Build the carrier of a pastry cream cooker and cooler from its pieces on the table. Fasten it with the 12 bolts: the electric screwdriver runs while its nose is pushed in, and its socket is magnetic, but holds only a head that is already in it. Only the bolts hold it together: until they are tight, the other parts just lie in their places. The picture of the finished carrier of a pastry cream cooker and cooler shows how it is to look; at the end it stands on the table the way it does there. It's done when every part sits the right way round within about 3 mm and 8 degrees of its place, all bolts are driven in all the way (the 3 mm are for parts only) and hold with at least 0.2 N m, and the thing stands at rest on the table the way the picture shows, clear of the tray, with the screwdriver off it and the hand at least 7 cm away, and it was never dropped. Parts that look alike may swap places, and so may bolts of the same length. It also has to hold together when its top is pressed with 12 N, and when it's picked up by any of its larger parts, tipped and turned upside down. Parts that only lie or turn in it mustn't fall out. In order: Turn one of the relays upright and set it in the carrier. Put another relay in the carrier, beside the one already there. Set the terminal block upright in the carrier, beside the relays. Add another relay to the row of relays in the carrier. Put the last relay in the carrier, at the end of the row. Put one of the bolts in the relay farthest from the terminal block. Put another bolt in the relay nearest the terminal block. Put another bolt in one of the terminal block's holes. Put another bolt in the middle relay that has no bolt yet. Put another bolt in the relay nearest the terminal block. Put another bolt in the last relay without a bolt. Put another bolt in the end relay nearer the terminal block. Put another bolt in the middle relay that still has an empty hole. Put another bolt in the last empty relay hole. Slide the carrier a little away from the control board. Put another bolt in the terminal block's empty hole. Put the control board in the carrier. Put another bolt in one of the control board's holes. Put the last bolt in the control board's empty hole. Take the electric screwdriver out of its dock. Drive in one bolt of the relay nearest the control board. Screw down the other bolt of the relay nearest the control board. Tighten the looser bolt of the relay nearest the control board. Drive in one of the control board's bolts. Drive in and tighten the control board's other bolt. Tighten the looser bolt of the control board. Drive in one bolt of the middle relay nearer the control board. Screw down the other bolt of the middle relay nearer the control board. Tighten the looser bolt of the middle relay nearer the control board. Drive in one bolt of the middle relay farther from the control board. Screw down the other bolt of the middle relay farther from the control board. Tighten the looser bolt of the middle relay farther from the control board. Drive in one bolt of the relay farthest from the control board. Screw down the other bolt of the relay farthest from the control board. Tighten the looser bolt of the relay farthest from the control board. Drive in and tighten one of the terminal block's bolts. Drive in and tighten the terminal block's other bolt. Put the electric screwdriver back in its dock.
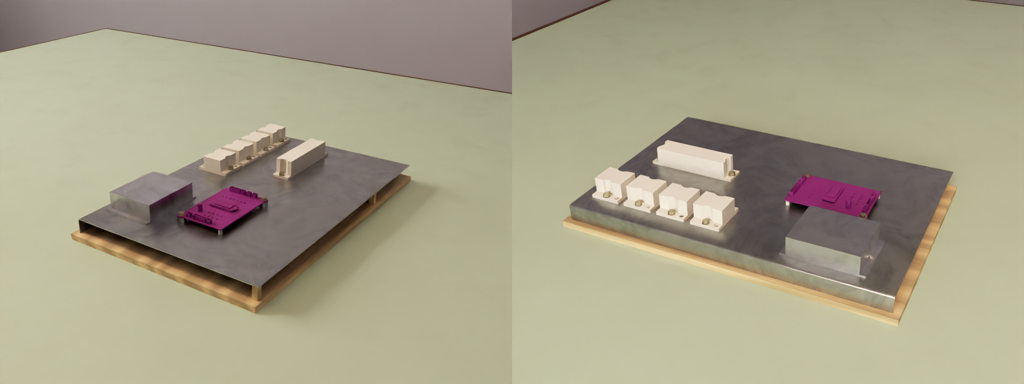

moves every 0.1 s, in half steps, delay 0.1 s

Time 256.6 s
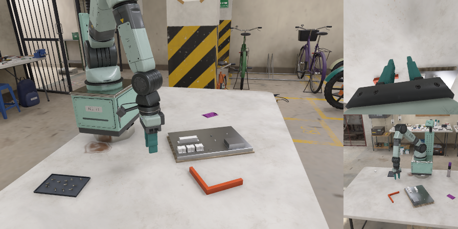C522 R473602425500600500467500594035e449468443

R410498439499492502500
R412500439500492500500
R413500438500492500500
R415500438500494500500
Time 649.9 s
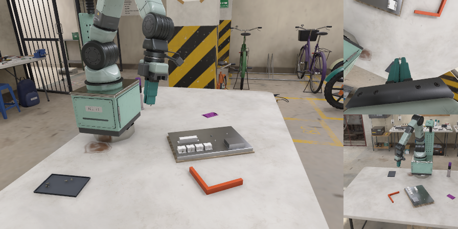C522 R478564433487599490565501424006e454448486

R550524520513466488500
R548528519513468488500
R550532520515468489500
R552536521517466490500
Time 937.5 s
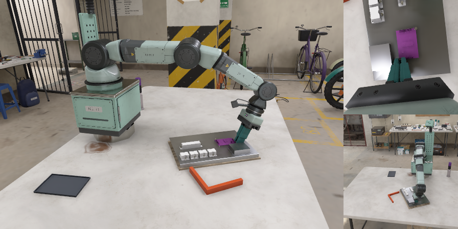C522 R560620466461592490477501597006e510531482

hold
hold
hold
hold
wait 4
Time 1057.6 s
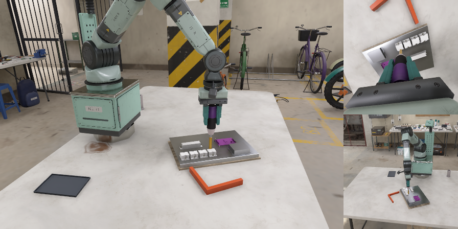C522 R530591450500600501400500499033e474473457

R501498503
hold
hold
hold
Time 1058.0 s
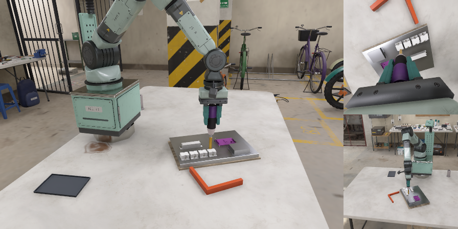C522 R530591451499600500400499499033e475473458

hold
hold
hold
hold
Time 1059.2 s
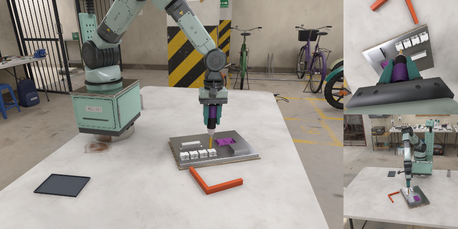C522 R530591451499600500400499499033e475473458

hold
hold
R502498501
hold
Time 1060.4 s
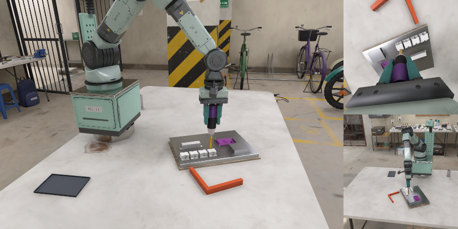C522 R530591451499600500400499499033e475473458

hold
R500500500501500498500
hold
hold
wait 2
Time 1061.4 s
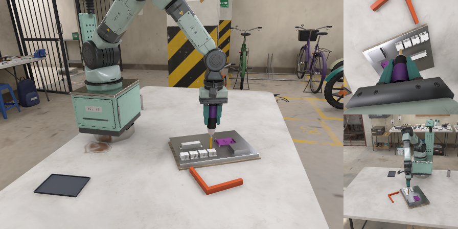C522 R530591451500600500400500499033e475473458

R500508500
R500508500
hold
R500508500
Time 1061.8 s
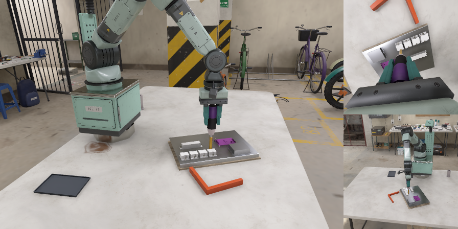C522 R530592451500600500400500499033e475473458

hold
R502506501
hold
hold
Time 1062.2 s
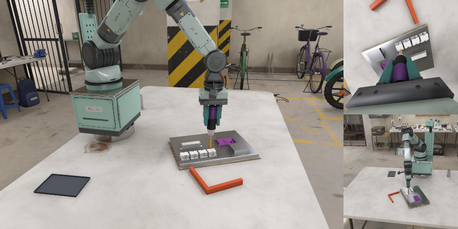C522 R530592451499600500400499499033e475474458

hold
hold
hold
hold
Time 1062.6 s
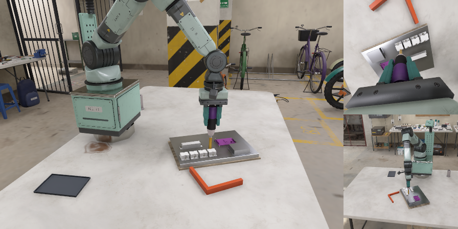C522 R530592451499600500400499499033e475474458

hold
hold
hold
hold
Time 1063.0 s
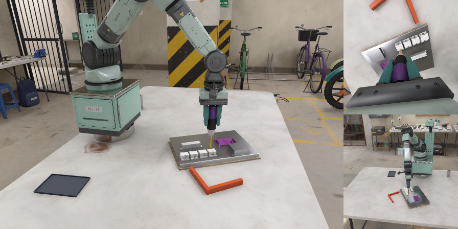C522 R530592451499600500400499499033e475474458

hold
hold
hold
R500502500
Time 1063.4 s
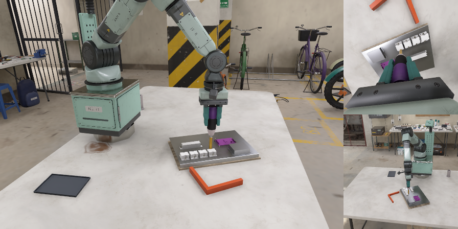C522 R530592451499600500400499499033e475473458

R502496501
R500488500
R502480501
R502474501
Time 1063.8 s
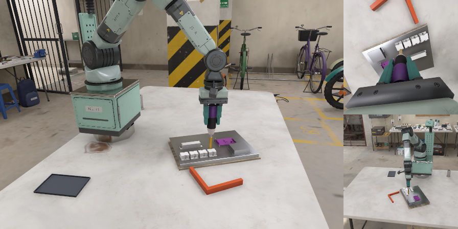C522 R530591451499600500400499499033e475473458

R500480504
R499490508
R499498508
R499498508
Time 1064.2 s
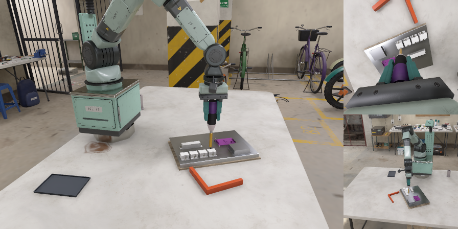C522 R530587452500600500400500499033e473471459

hold
hold
hold
hold
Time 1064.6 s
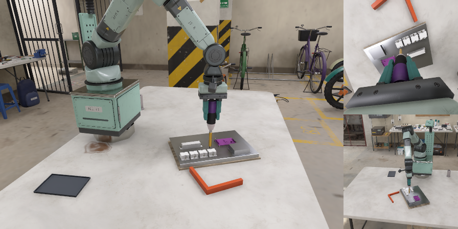C522 R530587453500600500400500499033e473470460

hold
hold
hold
hold
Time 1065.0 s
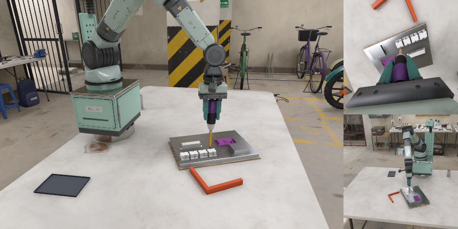C522 R530587453500600500400500499033e473470460

hold
hold
hold
hold
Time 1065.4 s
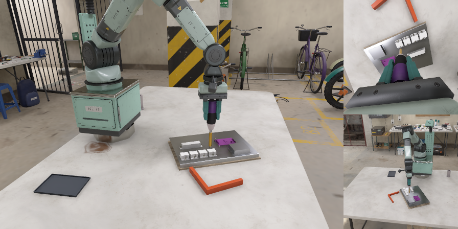C522 R530587453500600500400500499033e473470460

hold
hold
hold
hold
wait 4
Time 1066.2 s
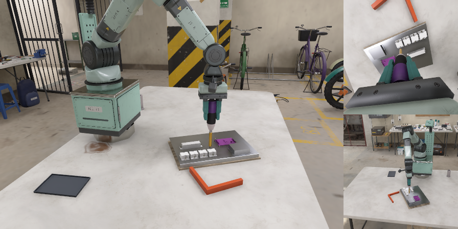C522 R530587453500600500400500499033e473470460

hold
hold
hold
hold
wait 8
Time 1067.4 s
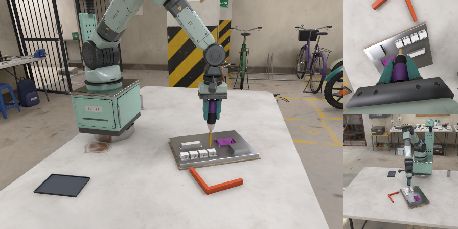C522 R530587453500600500400500499033e473470460

hold
hold
hold
hold
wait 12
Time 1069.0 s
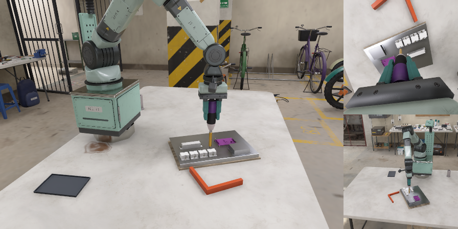C522 R530587453500600500400500499033e473470460

hold
hold
hold
hold
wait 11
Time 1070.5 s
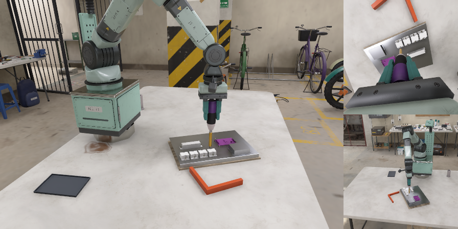C522 R530587453500600500400500499033e473470460

hold
hold
hold
hold
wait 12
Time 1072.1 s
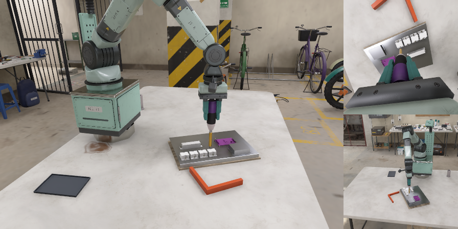C522 R530587453500600500400500499033e473470460

hold
hold
hold
hold
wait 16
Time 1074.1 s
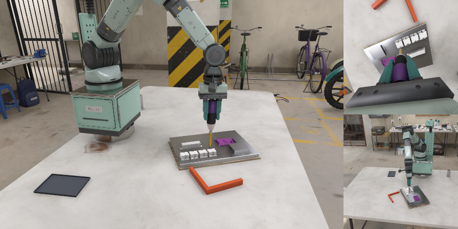C522 R530587453500600500400500499033e473470460

hold
hold
hold
hold
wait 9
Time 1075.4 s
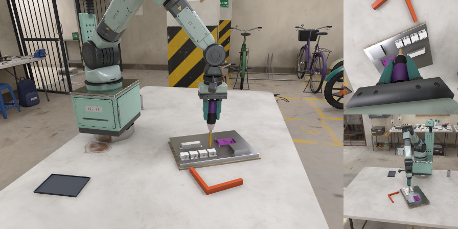C522 R530587453500600500400500499033e473470460

hold
hold
hold
hold
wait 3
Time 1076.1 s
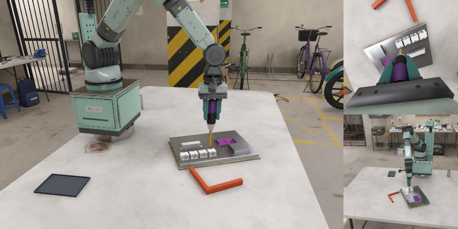C522 R530587453500600500400500499033e473470460

hold
hold
hold
hold
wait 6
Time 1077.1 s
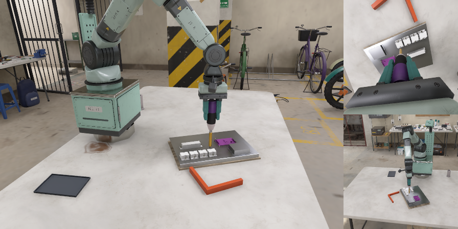C522 R530587453500600500400500499033e473470460

hold
hold
hold
hold
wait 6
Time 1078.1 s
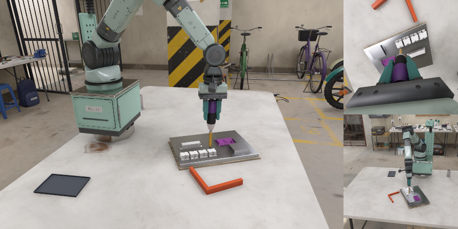C522 R530587453500600500400500499033e473470460

hold
hold
hold
hold
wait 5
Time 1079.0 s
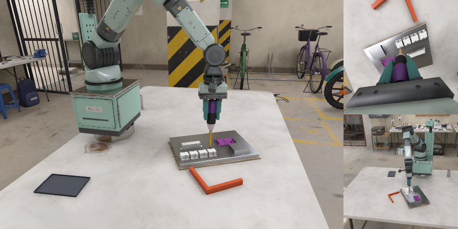C522 R530587453500600500400500499033e473470460

hold
hold
hold
hold
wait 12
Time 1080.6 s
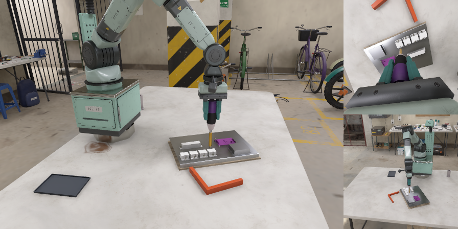C522 R530587453500600500400500499033e473470460

hold
hold
hold
hold
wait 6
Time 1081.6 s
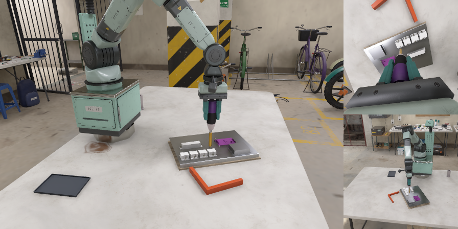C522 R530587453500600500400500499033e473470460

hold
hold
hold
hold
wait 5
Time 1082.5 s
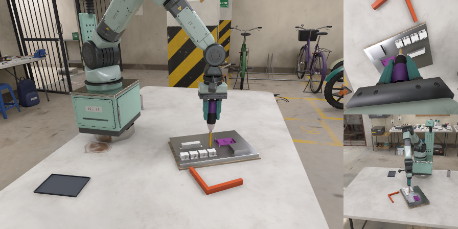C522 R530587453500600500400500499033e473470460

hold
hold
hold
hold
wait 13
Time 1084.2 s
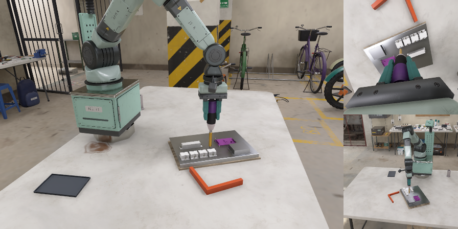C522 R530587453500600500400500499033e473470460

hold
hold
hold
hold
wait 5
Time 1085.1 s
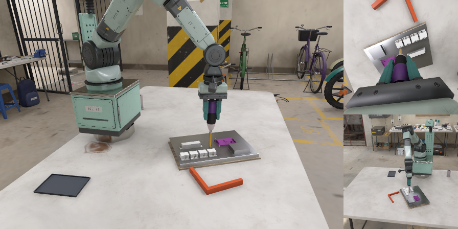C522 R530587453500600500400500499033e473470460

hold
hold
hold
hold
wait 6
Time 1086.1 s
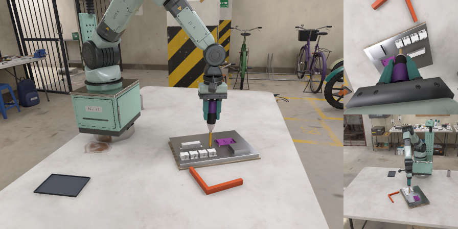C522 R530587453500600500400500499033e473470460

hold
hold
hold
hold
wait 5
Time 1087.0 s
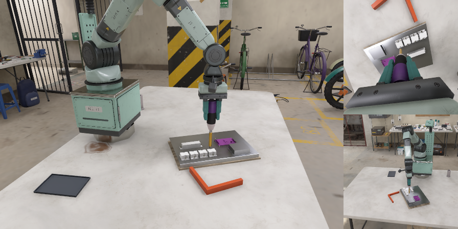C522 R530587453500600500400500499033e473470460

hold
R501500498
R500502496
R499504491
R499504491
R500504494
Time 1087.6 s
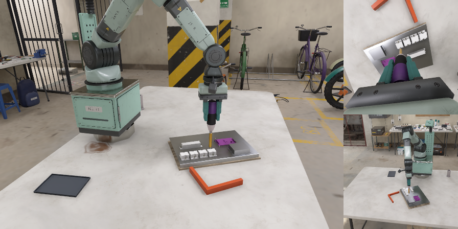C522 R530588452500600500400500499033e473471459

R500504496
R499504497
R500502500
hold
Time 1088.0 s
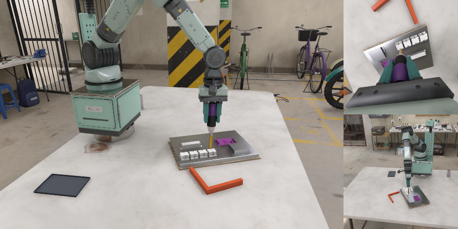C522 R530589451500600500400500499033e474472458

R500500500
hold
R500500500
R500500500
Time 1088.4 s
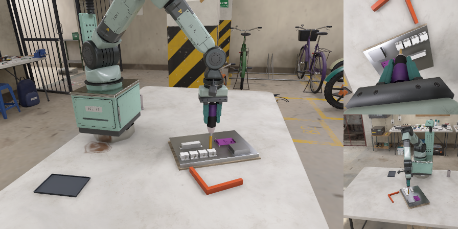C522 R530590451500600500400500499033e474472458

R500502500
hold
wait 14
R500500500
hold
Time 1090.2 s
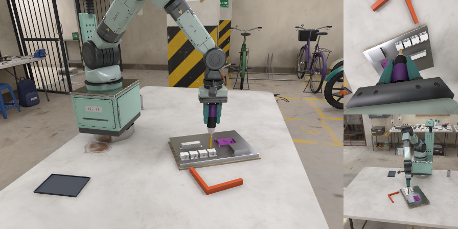C522 R530590451500600500400500499033e474472458

R500502500
R500502500
R500502500
hold
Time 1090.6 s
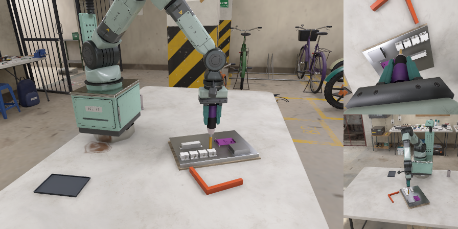C522 R530591451500600500400500499033e474473458

R500500500
hold
hold
hold
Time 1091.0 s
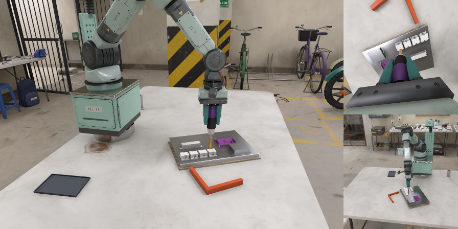C522 R530591451500600500400500499033e475473458

hold
hold
hold
hold
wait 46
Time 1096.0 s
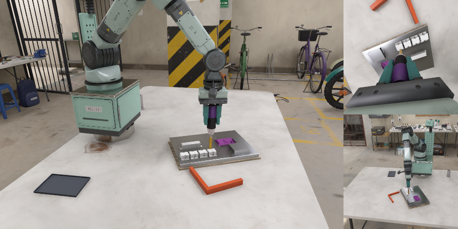C522 R530591451500600500400500499033e475473458

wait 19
R500502500
R500504500
R500506500
R500508500
hold
R500508500
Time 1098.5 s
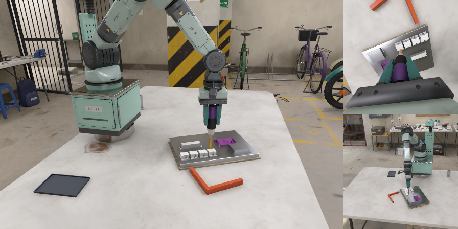C522 R530592451500600500400500499033e475473458

hold
hold
R500508500
hold
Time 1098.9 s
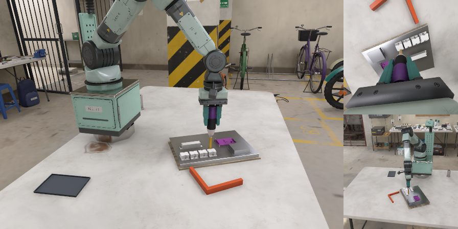C522 R530592451500600500400500499033e475473458

hold
hold
hold
hold
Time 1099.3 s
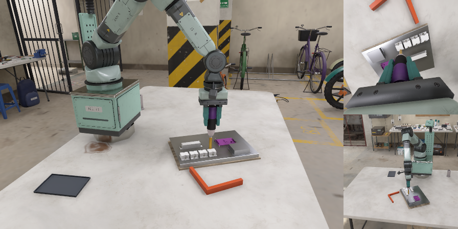C522 R530592451500600500400500499033e475473458

hold
hold
hold
hold
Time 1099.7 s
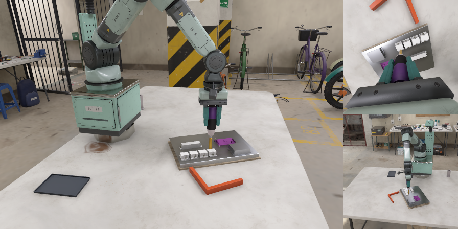C522 R530592451500600500400500499033e475473458

Re501506492
hold
hold
hold
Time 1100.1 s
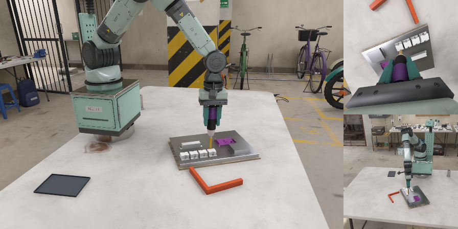C522 R530592451499600500400499499033e475474457

hold
hold
hold
hold
